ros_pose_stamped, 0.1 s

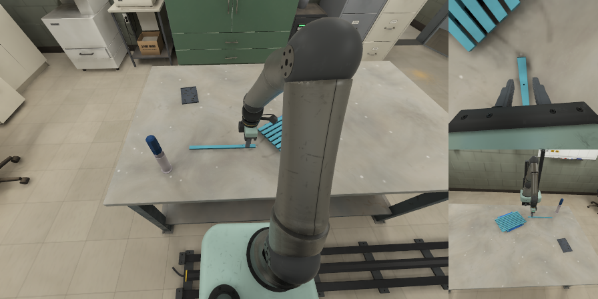R 488 36 45, 0 0 -100, -100 -1 0, 34. Base. Camera 5 149 670, 57 -1 -82, -2 -100 0
pose: {position: {x: 0.4881, y: 0.0362, z: 0.0450}, orientation: {x: -0.711, y: 0.704, z: 0.001, w: 0.001}}
gripper: {position: 0.0344}
base: {forward: 0.0000, left: 0.0000, turn_left: 0.000}

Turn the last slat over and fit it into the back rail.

pose: {position: {x: 0.4881, y: 0.0352, z: 0.0400}, orientation: {x: -0.711, y: 0.704, z: 0.001, w: 0.001}}
